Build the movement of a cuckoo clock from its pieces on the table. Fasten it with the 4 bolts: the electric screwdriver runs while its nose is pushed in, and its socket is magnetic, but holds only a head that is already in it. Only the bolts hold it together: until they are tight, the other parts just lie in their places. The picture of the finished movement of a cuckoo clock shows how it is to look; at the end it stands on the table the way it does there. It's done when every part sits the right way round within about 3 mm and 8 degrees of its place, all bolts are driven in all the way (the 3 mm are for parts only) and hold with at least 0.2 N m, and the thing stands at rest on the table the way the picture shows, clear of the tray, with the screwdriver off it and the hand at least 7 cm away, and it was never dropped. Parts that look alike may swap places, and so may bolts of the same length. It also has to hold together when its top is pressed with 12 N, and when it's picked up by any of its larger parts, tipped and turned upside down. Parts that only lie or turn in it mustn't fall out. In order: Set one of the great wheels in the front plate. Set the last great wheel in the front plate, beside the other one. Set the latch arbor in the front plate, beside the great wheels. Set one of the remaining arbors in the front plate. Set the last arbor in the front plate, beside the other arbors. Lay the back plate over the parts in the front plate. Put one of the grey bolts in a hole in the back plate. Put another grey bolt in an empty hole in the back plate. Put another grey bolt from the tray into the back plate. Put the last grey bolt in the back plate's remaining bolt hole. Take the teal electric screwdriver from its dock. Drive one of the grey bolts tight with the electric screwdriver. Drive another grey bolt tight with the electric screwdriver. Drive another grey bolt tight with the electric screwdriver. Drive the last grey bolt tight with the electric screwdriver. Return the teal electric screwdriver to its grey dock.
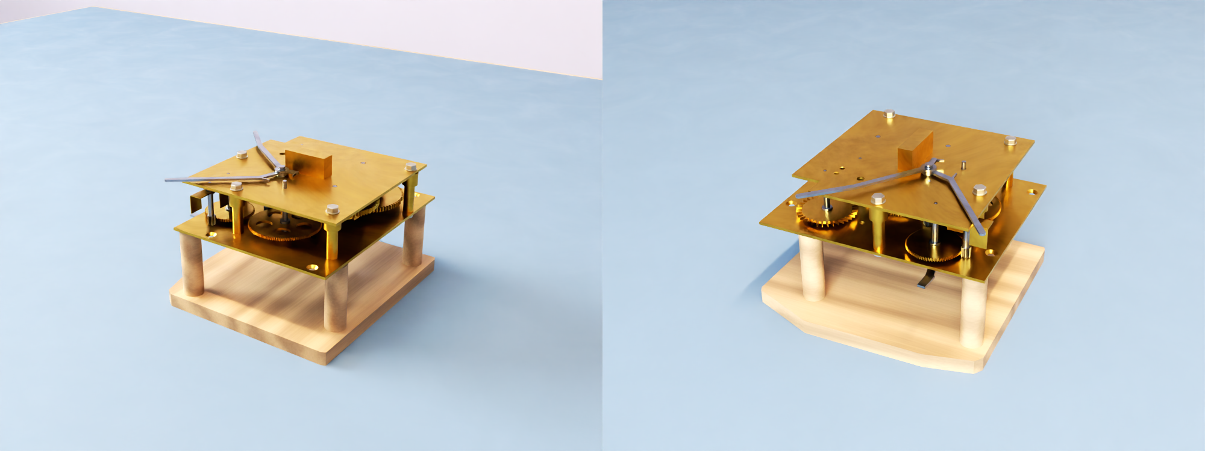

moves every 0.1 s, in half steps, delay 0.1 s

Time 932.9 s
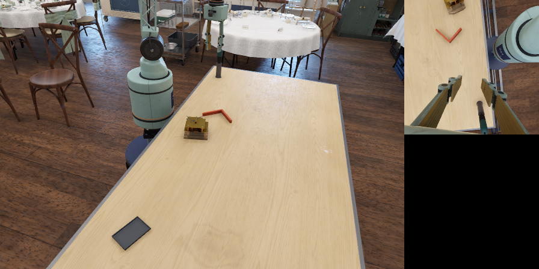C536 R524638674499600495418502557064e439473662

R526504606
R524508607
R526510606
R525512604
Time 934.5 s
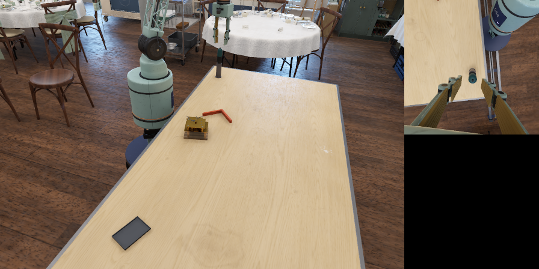C536 R537646729500600499418500557064e465479684

hold
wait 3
R498506501500500500486
R499524506
R501548510
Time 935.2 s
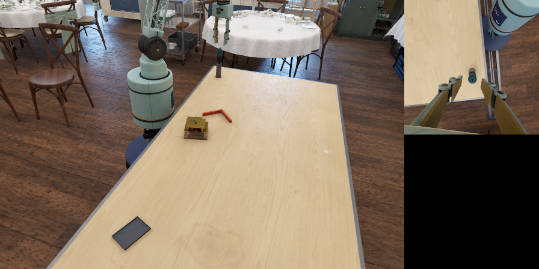C536 R537648730500600499418500557049e467480685

R501572507
R498584504
R500586503
R500578500
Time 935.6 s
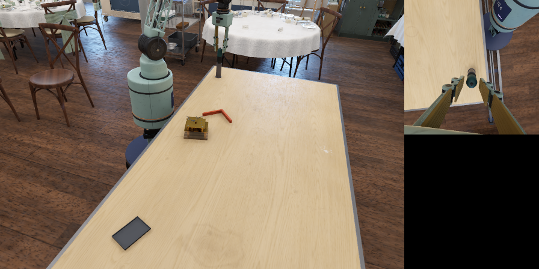C536 R537666731499600498418500557050e479485693

R499562498
R499542498
R500520500
R500504500
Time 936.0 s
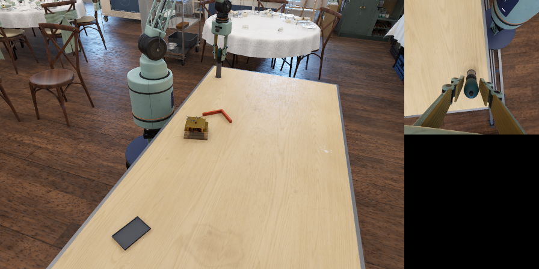C536 R537676731499600499418500557050e487489698

hold
hold
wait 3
R500500500500500500460
R500500500500500500460
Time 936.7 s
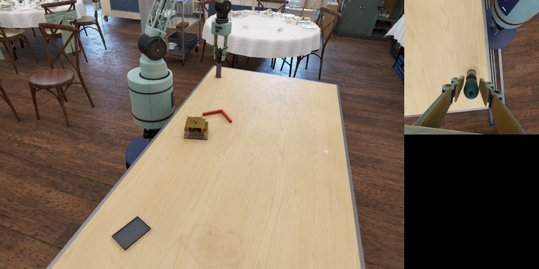C536 R537675731500600499418500557050e486489698

R500500500500500500460
R500500500500500500460
R500500500500500500465
hold
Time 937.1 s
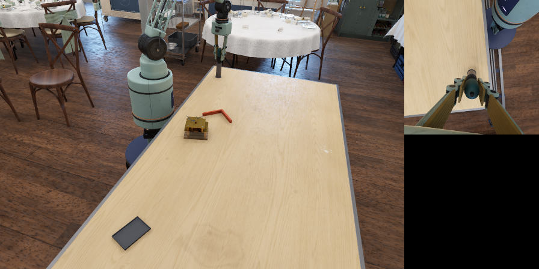C536 R537675731500600499418500557035e486489698

hold
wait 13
R498484501
R498464501
R499438498
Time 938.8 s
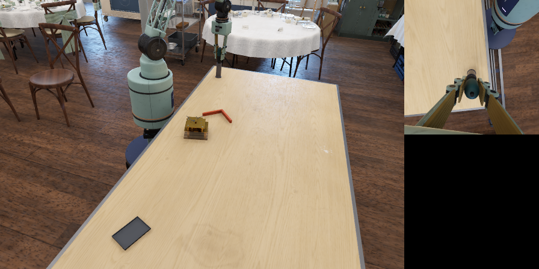C536 R537672731500600499418500557035e483487696

R502426499
R499422498
R500424500
R503422500
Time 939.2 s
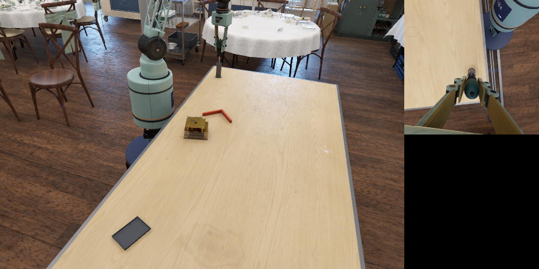C536 R537655731500600499418501557035e471481688

R503422500
R501428502
R500438500
R500462500
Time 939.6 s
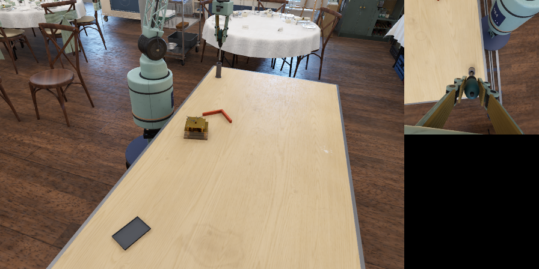C536 R537640731500600499418501557035e461478682

R500486500
hold
hold
hold
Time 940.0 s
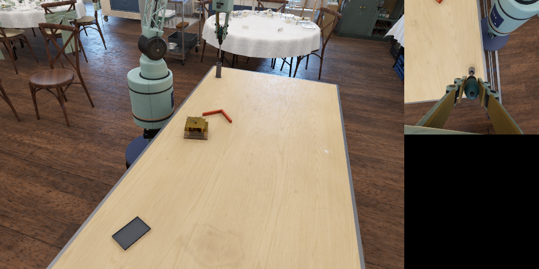C536 R537638731500600499418500557035e461478681

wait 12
R499498496
R494498474
R487500451
R480502426
R474502410
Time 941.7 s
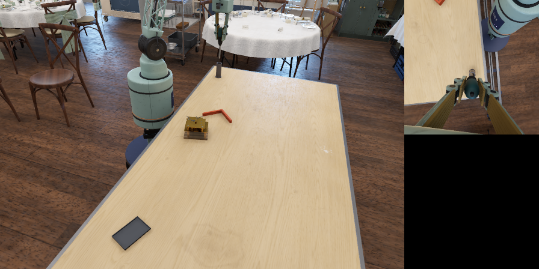C536 R535639723499600500418500557035e457476676

R472502401
R471502399
R472504398
R471502397
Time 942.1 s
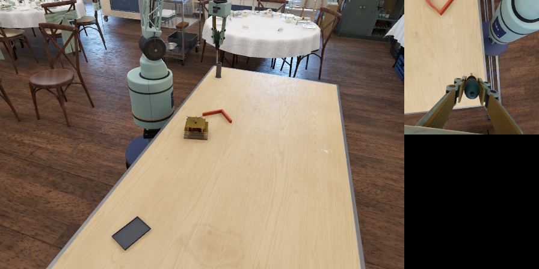C536 R529640702500600502418499557035e447474667

R472502398494500499500
R471502399
R472504401
R472504404
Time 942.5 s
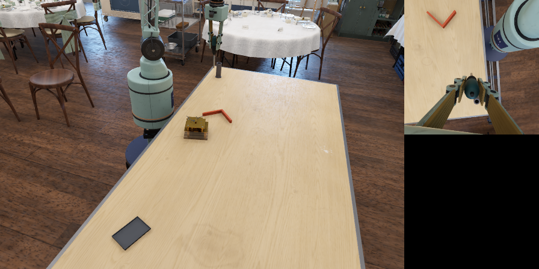C536 R523641680500600503418499557035e438473661

R473502405
R473502408
R475504411493500501500
R476504416
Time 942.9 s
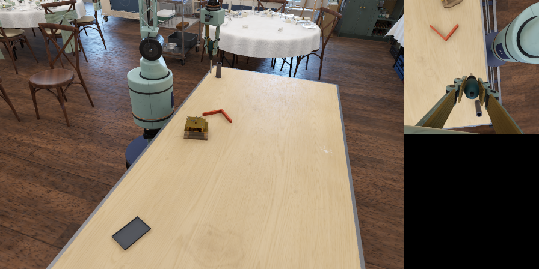C536 R517642660501600504418499557035e432473660

R478504417
R476502418
R476502418
R476502418
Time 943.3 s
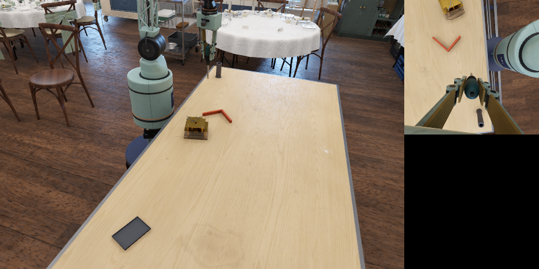C536 R511643642501600504418499557035e431473659

R478502417
R479502416
R479502416494500502500
R478504414
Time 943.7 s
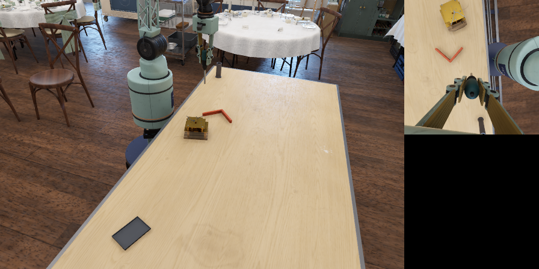C536 R507643624502600504418499557035e433473657

R477504413
R477504410
R476504408
R473504405494500505500
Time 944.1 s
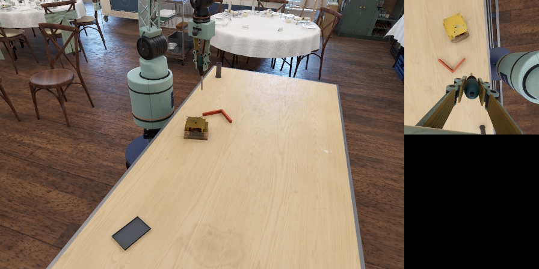C536 R501645606502600504418499557035e438473651

R473502402
R473504400
R475504398
R474504397
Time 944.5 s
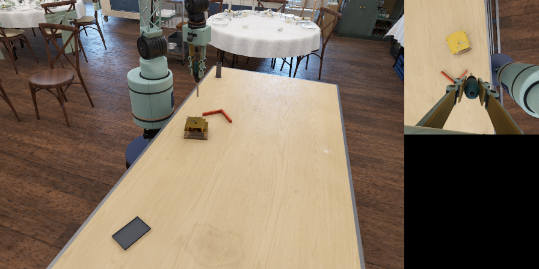C536 R495646585502600505417499556035e443475640

R472504398495500504500
R471506399
R473508402
R476508408
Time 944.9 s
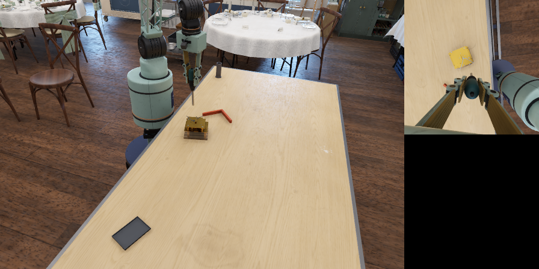C536 R489647563502600505418498557035e446478627

R482512426
R487518451
R494518474
R498508488
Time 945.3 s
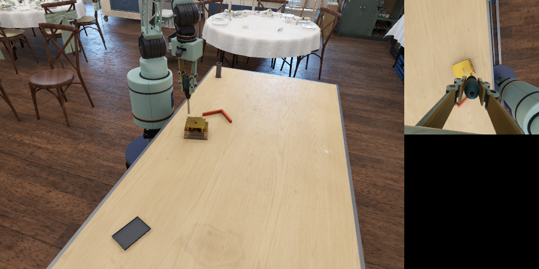C536 R485651549501600504418498557035e449480617

hold
hold
hold
hold
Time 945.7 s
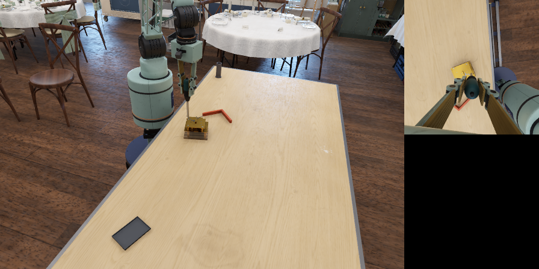C536 R485651548500600503418499557035e449480617

hold
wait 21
R503504503
R504516507497500503500
R505522512494500502500
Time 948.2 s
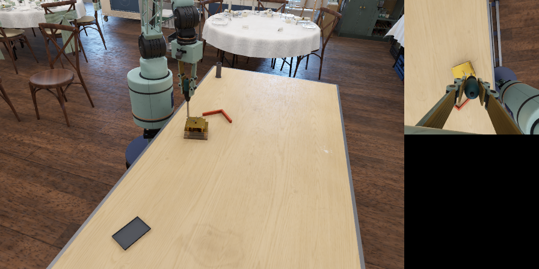C536 R485653549500600502418498557035e450480617

R505516512
R502506506497500500500
hold
hold
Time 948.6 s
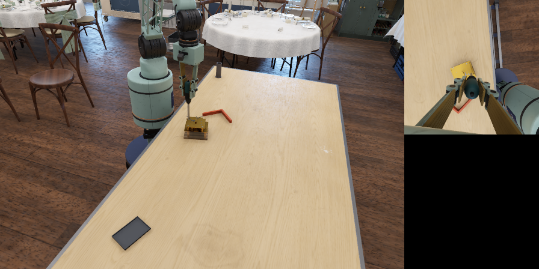C536 R486656551499600499418499557035e451480617

hold
hold
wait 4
R500502500
R500506500
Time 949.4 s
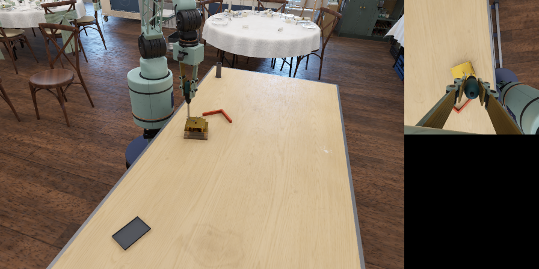C536 R486656550499600500418499557035e451481617

R500506500
R500502500
R500504500500500500500
R500506500
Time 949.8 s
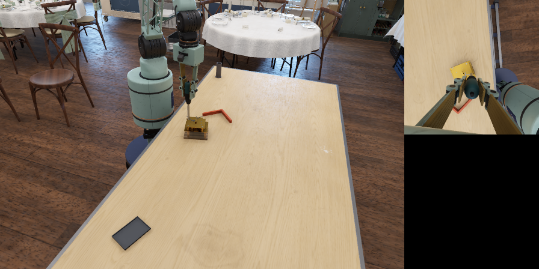C536 R486657550499600500418499557035e451481616

R500506500
R500506500
R500506500
hold
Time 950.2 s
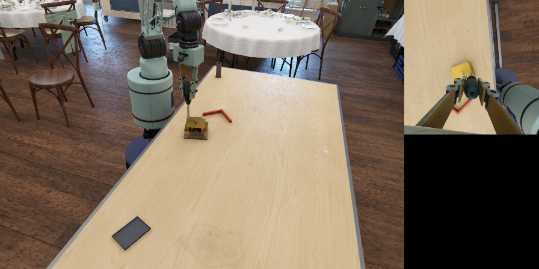C536 R486657550498600500418499557035e452481616

R500504500
R500506500
hold
R500506500
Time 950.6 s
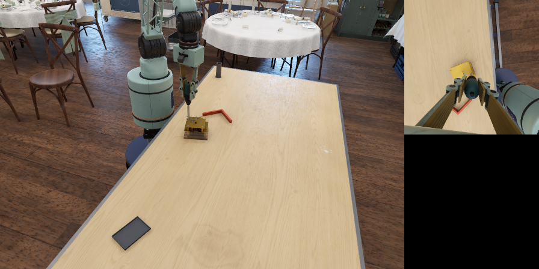C536 R486658550499600500418499557035e452481615

hold
hold
R500506500
R500508500
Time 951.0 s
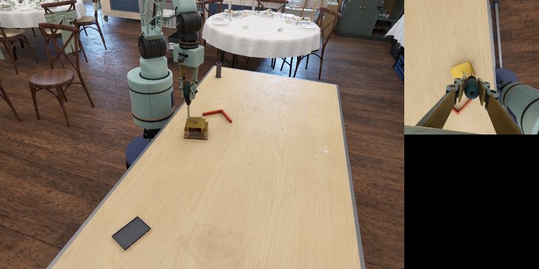C536 R486658550498600500418499557035e452481615

hold
hold
hold
R498506501
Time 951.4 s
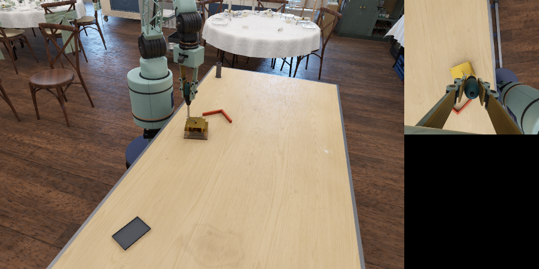C536 R486658550498600500418499557035e452481615

R498508501
hold
R500506500
hold
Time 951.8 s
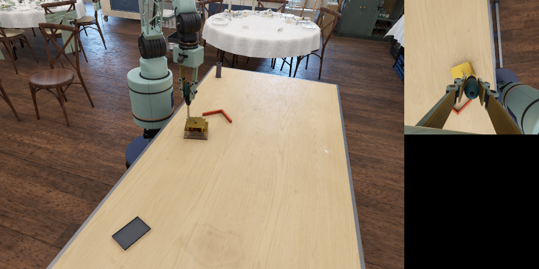C536 R486658550499600500418499557035e452481615

hold
R500508500
hold
hold
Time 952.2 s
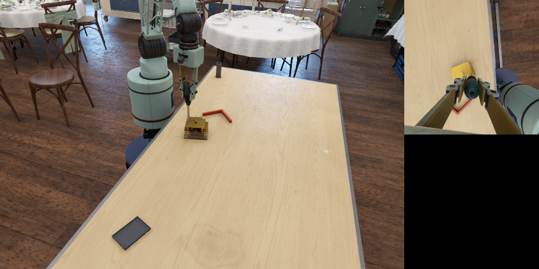C536 R486658550499600500418499557035e452481614

hold
hold
hold
hold
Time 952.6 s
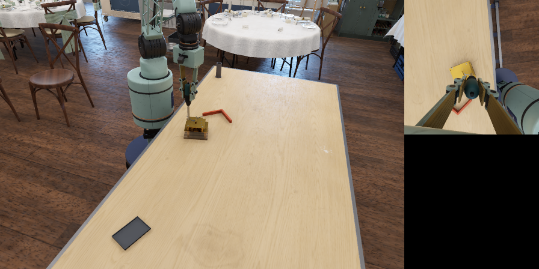C536 R486659550499600500418499557035e452481614

hold
hold
R500508500
hold
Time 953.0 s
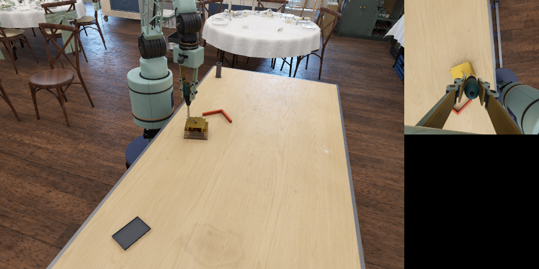C536 R486659550499600500418499557035e452481614

hold
hold
hold
hold
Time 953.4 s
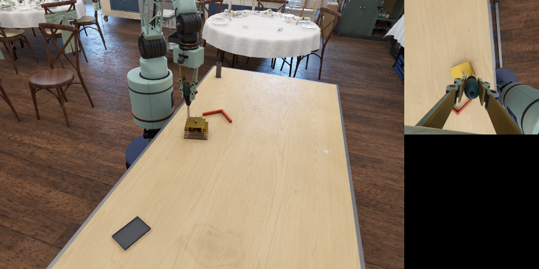C536 R486659550499600500417499556035e452482614

hold
hold
hold
hold
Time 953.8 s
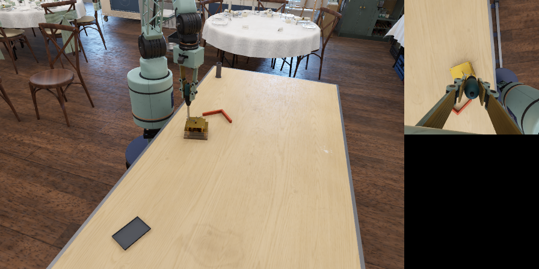C536 R486659550499600500418499557035e452482614

R501476502
R501432502
R506424495
R516454479
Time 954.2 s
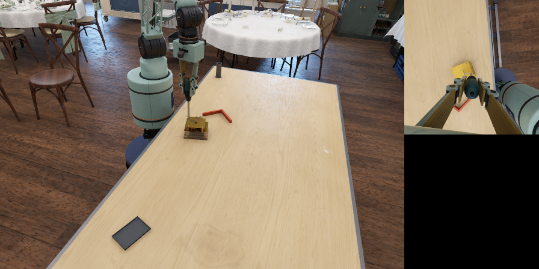C536 R486648550499600499418500557035e448479622

R535492458
R549506443
R555512438
R552514441
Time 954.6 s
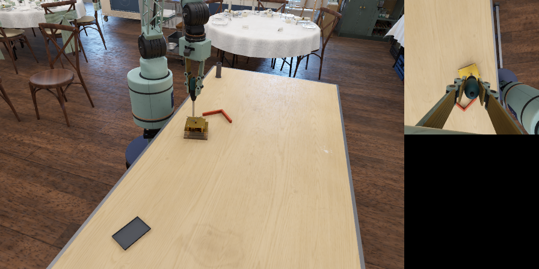C536 R496648539497600501418497557035e455483612

R543516451
R530518467
R517514480
hold
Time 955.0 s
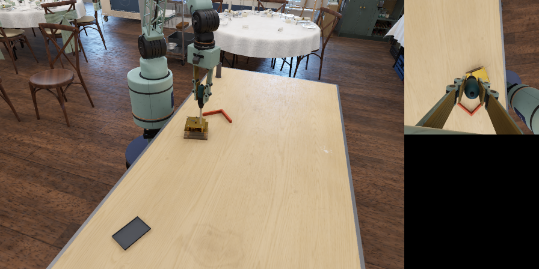C536 R503652531498600501418498557035e461487604

hold
hold
hold
hold
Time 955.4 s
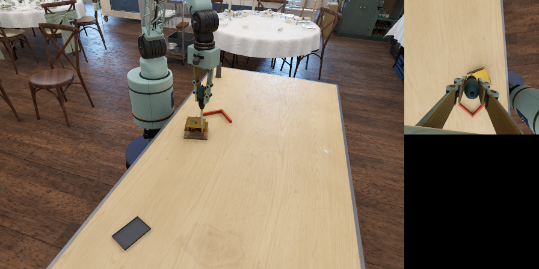C536 R503652531499600500418499557035e460486605

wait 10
R503504503
R506512510
R509518514
R506514510
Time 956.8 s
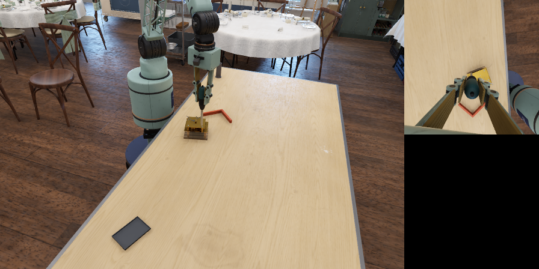C536 R504654533498600500418499557035e462487604

hold
hold
hold
hold
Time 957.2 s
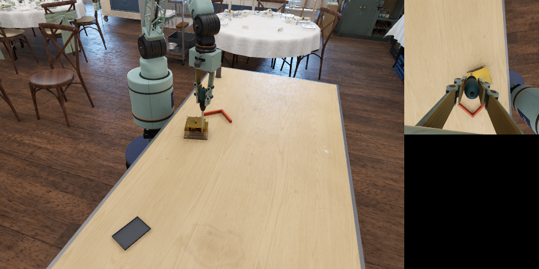C536 R504656533499600500418499557035e462487604

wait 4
R500500500
R500504500
R500506500
R498506501
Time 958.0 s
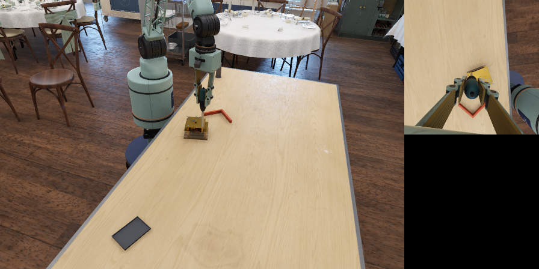C536 R504656533499600500418499557035e462487603

R498506501
R500508500
hold
hold
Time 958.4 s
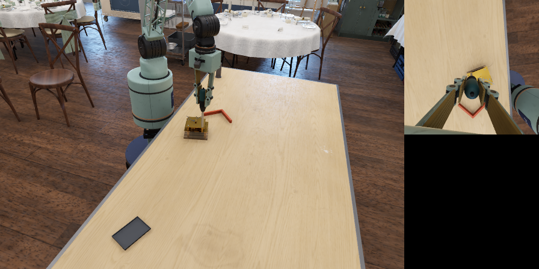C536 R504657533499600500418499557035e463487603

R500508503
hold
hold
R501508502
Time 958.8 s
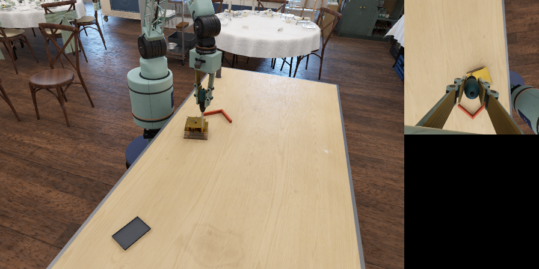C536 R504657533498600500418499557035e463487603

hold
R498508501
hold
R500508500
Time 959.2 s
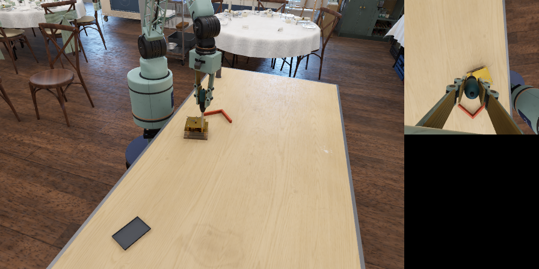C536 R504658533499600500418499557035e463488602

R501508502
R500510500
hold
R500508500
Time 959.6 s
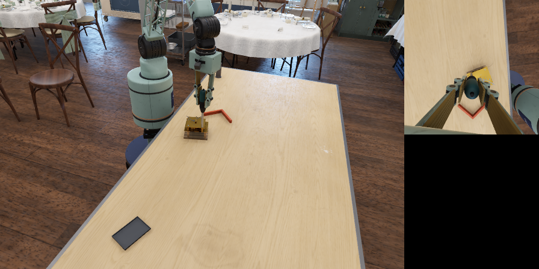C536 R504658533498600499418499557035e463488602

R501510502
hold
hold
hold
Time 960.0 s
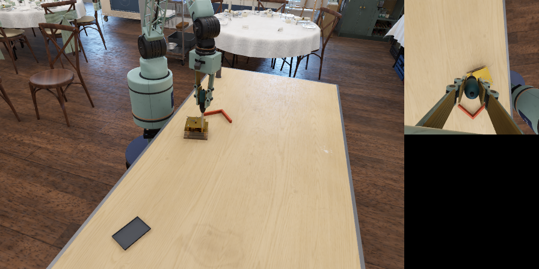C536 R504658533498600499418499557035e463488602

R500510500
hold
R500510500
hold
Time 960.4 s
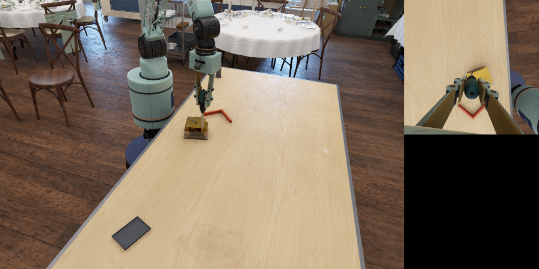C536 R504659533498600500418499557035e463488602

R498512501
hold
R500510500
hold
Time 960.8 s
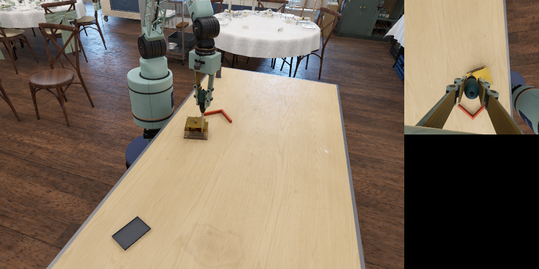C536 R504659533499600499418499557035e463488602

hold
hold
hold
hold
